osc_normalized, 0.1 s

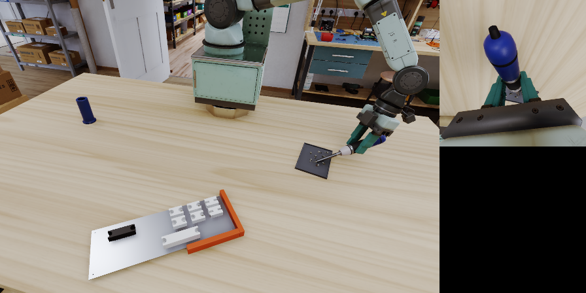R 230 462 814, 12 -26 -96, 90 43 0, 32. Camera 897 161 1247, -77 -16 -61, -23 97 3

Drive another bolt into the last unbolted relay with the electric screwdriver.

[0.013, -0.014, 0.005, 0.000, 0.000, 0.000, 0.99]
